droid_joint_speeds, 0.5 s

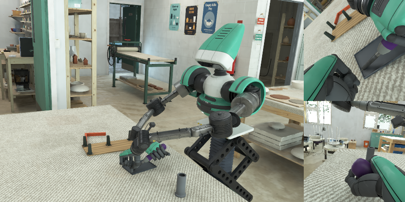R joints 54 27 -67 77 126 -62 -54, 408 64 49, -52 46 -71, 20 88 43, 0, tips 35 63 103, 20 35 71, 5 36 68, -9 33 63, -22 32 59. L joints 82 25 -89 55 115 -57 -64, 607 71 35, 0 1 -100, -14 99 0, 0, tips 21 -44 81, 17 -48 125, 6 -43 74, -10 -40 66, -22 -39 60. Torso joints 227. Base. Camera 1137 1141 686, -49 -84 -25, -87 49 5

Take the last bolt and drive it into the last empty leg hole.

[-0.35, -0.03, 0.28, 0.01, 0.25, 0.15, -0.40, 1.00, 0.000, 0.000, 0.000, 0.000, 0.000, 0.000, 0.000, 0.000, 0.000, 0.000, 0.000, 0.000, 0.000, 0.000, 0.000, 0.00, 0.00, 0.00, 0.00, 0.00, 0.00, 0.00, 1.00, 0.000, 0.000, 0.000, 0.000, 0.000, 0.000, 0.000, 0.000, 0.000, 0.000, 0.000, 0.000, 0.000, 0.000, 0.000, 0.000, 0.000, 0.000, 0.000]
